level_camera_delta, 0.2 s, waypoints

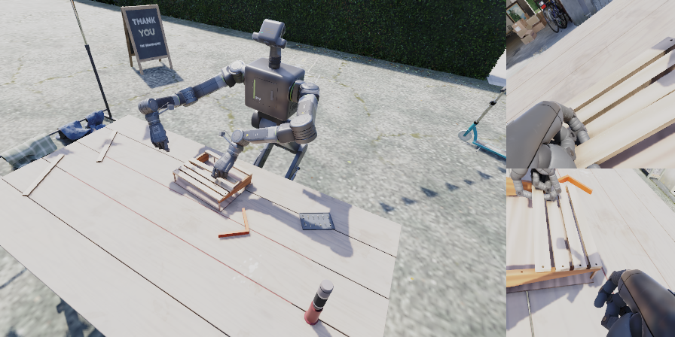R -397 821 1113, 18 96 21, 29 15 -95, 28, tips 16 17 107, 16 76 107, 6 43 74, -10 40 66, -21 39 60. L -119 873 959, -12 99 4, 60 4 80, 11, tips 17 -29 106, 18 -64 107, 6 -45 63, -10 -43 56, -22 -42 51. Base. Camera 948, 3 65 76, 100 -5 0

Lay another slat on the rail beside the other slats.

R501499500500500500499t500500500m500500500r500500500l500500500 L501501499495500492489t501493496i502510495m500501501r500500500l500500500 B500500500
